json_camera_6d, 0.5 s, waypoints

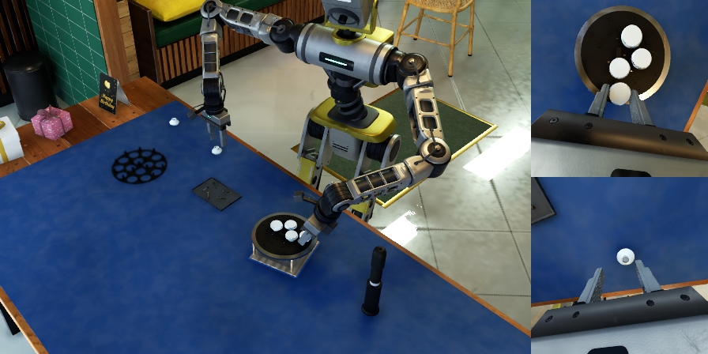R -169 -134 2084, 5 79 61, -67 -43 61, 54. L 117 166 1651, -33 56 76, 57 -52 63, 36. Base. Camera 1280, -1 -77 -64
{"right": {"position": [-0.169, -0.134, 2.084], "rotation": [-0.738, 0.444, -0.508, -0.673, -0.426, 0.605], "gripper": 0.054}, "left": {"position": [0.117, 0.166, 1.651], "rotation": [-0.752, -0.644, 0.144, 0.570, -0.525, 0.632], "gripper": 0.036}, "base": [0.000, 0.000, 0.000]}

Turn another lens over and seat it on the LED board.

{"right": {"position": [-0.173, -0.136, 2.094], "rotation": [-0.741, 0.432, -0.514, -0.671, -0.465, 0.577], "gripper": 0.054}, "left": {"position": [0.117, 0.174, 1.657], "rotation": [-0.752, -0.644, 0.142, 0.569, -0.524, 0.634], "gripper": 0.033}, "base": [0.000, 0.000, 0.000]}
